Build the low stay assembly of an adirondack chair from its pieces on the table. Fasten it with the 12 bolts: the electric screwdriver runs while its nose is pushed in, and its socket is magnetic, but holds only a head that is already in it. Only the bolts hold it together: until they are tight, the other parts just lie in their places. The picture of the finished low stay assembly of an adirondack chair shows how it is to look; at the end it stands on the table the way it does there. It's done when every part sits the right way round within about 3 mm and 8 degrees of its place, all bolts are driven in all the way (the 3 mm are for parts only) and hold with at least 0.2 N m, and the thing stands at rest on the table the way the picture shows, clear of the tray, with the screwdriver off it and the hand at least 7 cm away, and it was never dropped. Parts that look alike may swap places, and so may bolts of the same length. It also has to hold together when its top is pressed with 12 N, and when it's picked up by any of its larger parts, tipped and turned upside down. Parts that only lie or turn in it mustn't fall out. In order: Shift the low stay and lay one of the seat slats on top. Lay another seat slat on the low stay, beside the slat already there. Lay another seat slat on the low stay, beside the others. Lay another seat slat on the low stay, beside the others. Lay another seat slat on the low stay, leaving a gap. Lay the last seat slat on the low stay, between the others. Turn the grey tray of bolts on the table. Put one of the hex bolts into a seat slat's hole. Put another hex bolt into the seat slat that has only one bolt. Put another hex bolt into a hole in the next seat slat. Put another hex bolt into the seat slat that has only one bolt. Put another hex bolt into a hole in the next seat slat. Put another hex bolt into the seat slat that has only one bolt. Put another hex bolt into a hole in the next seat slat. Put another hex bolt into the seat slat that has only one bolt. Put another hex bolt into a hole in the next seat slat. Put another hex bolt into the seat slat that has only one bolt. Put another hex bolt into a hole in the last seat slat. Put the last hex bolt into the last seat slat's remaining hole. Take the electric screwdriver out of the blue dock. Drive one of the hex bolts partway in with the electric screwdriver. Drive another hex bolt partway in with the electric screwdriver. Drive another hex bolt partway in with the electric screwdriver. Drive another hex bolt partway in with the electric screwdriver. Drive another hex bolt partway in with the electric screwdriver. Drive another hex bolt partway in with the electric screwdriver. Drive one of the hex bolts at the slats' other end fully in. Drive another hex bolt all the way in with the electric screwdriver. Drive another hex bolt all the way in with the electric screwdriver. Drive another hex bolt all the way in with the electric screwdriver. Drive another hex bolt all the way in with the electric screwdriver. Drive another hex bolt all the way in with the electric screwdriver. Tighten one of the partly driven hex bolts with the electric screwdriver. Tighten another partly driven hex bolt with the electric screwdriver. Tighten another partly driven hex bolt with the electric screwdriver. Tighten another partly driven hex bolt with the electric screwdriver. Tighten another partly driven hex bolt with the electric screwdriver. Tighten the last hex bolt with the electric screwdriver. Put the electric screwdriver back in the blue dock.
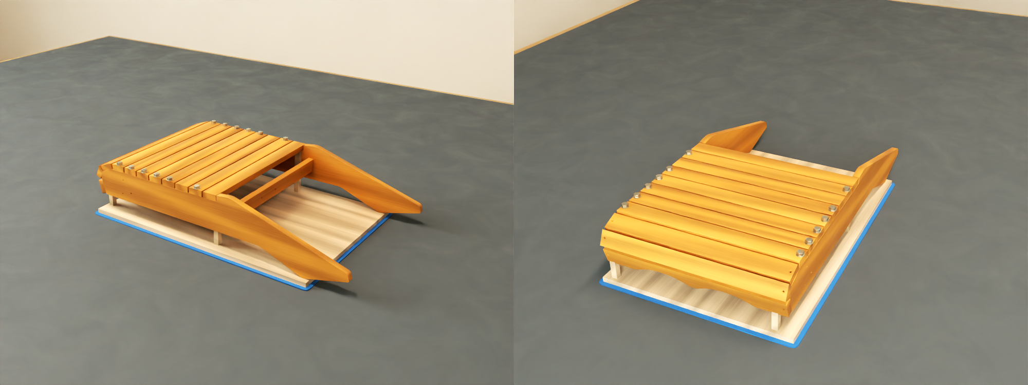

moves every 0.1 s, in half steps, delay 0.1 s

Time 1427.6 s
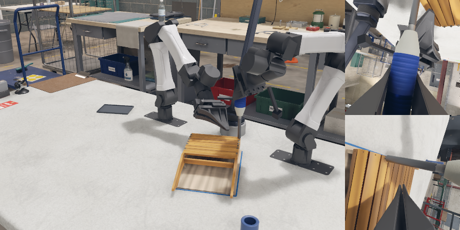C523 R544630528520550416525414455002 L551604530453549573418505443037

hold
L509528489
hold
hold
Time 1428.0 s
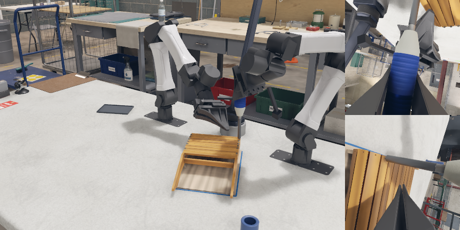C523 R544630528520550416525414455002 L551604530453549573418505443037

hold
hold
hold
hold
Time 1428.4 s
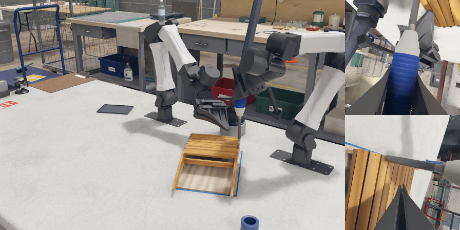C523 R544630528520550416525414455002 L551604530453549573418506443037

L509528489
hold
L507530489
L507530489494498484500
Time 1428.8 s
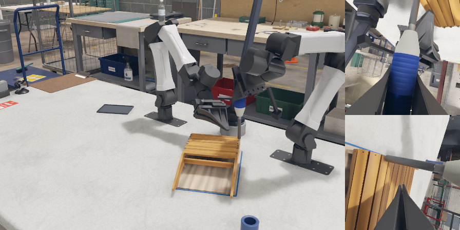C523 R544630528520550416525414455002 L551604530453549573418506443037

hold
hold
hold
hold
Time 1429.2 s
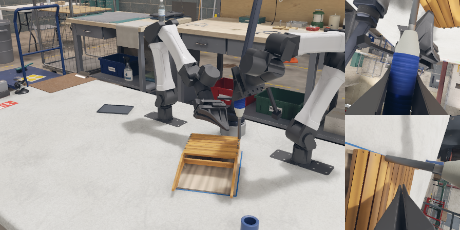C523 R544630528520550416525414455002 L550604530453549574418506443037

hold
hold
L507528489
hold
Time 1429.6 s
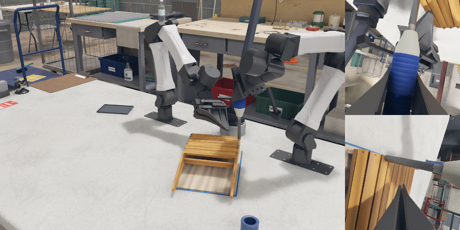C523 R544630528520550416525414455002 L550604530453549574418506444037

hold
hold
L507528489
hold
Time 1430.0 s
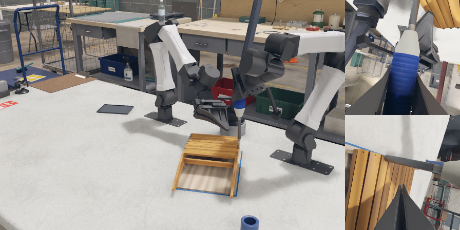C523 R544630528520550416525414455002 L550604530453549574418507443037

L507530487
hold
hold
hold
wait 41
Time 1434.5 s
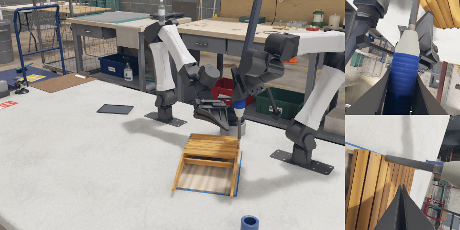C523 R544630528520550416525414455002 L550604530453549574418507443037

hold
hold
hold
hold
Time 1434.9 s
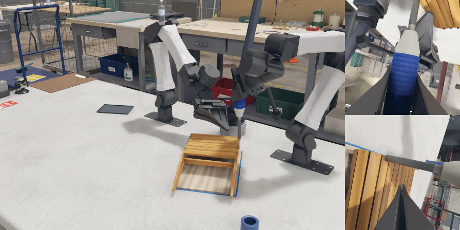C523 R544630528520550416525414455002 L550604530453549574418507443037

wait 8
L507528489
L505514493495500492500
L504494502496500504500
L501474506499502514500
L495454513502504524500
L491444515505506530500
L488438517507508531500
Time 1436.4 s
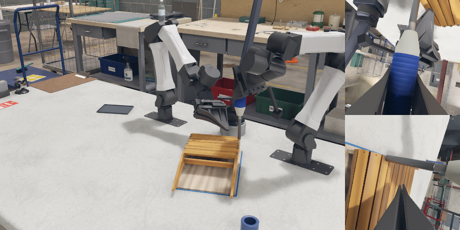C523 R544630528520550416525414455002 L551603530452548573418505443037

L488434519507508533500
L490432521506508536500
L492438519503508534500
L493450513501506528500
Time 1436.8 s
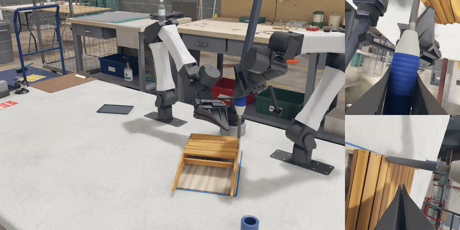C523 R544630528520550416525414455002 L552601531451547573417501444037

L490460503500500518500
L485464491497496508500
L473462473494486505500
L459456454490478503500
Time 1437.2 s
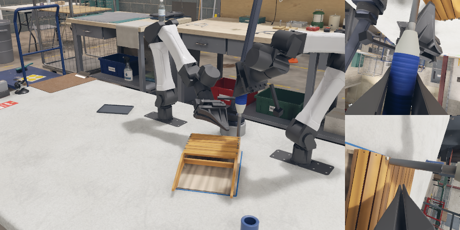C523 R544630528520550416525414455002 L551600530449547572418500443037

L450454441488470501500
L445458433488466503500
L445458431486466505500
L443458429487468507500
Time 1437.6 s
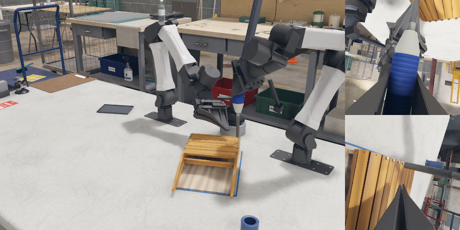C523 R544630528520550416525414455002 L547598524444552564425501434037

L442458427487468509500
L444458425487468509500
L444458423487468511500
L446458423487466511500
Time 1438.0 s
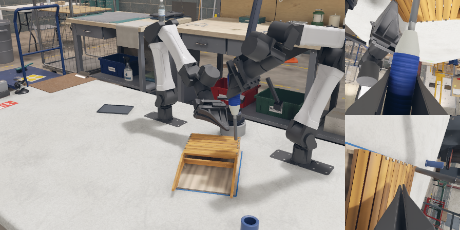C523 R544630528520550416525414455002 L542597515437557553436501423037

L441454412487462511500
L435450394485454512500
L431446376483446512500
L429444360483442512500
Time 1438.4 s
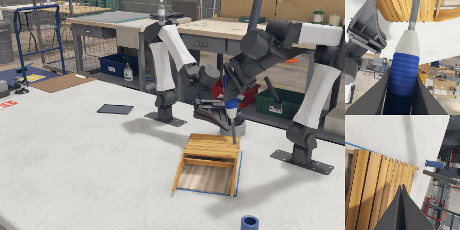C523 R544630528520550416525414455002 L537596506432561541448500414037

L433442354481438514500
L436438350484436516500
L442436347482436518500
L446434347482436518500
